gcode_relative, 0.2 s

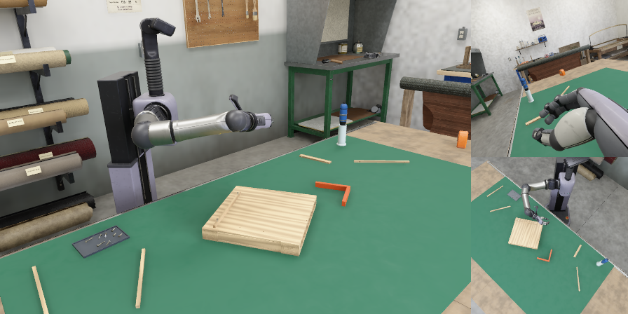R 508 -224 284, -15 91 -39, 98 18 4, 15, tips 13 25 105, 20 54 105, 6 53 105, -8 34 55. Base. Camera 589 -1514 654, -13 92 -37, 99 12 -4

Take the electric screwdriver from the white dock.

G91 G1 X17.8 Y38.8 Z8.7 A6.2 B1.6 C3.1 S17.2
M100 (thumb) 0.1 -1.0 0.0
M100 (index) -1.0 0.8 0.0
M100 (middle) 0.0 1.0 0.0
